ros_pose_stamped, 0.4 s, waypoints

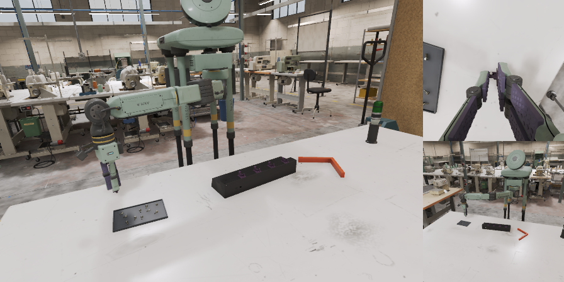R 606 -547 47, 3 1 -100, -97 -26 -3, 12. Base. Camera 1373 -503 429, -87 35 -34, 39 92 -6
pose: {position: {x: 0.6064, y: -0.5468, z: 0.0465}, orientation: {x: -0.792, y: 0.610, z: -0.009, w: 0.014}}
gripper: {position: 0.0122}
base: {forward: 0.0000, left: 0.0000, turn_left: 0.000}

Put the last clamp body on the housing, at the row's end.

pose: {position: {x: 0.5987, y: -0.5488, z: 0.0497}, orientation: {x: -0.777, y: 0.597, z: -0.121, w: 0.158}}
gripper: {position: 0.0073}
